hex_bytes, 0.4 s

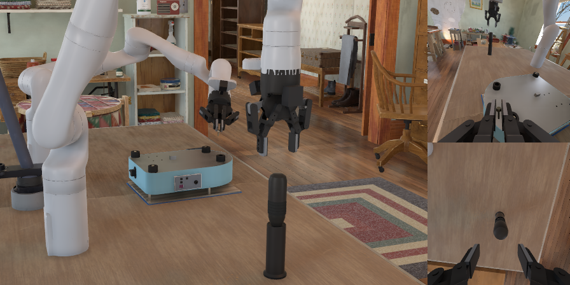R 127 287 1174, 0 100 0, 89 0 46, 62. L 19 399 1876, -1 39 -92, -99 -13 -5, 8. Camera 565, 0 24 97, 100 -1 0

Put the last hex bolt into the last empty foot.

8008008008008008004648047D89147DD8E7998EF0
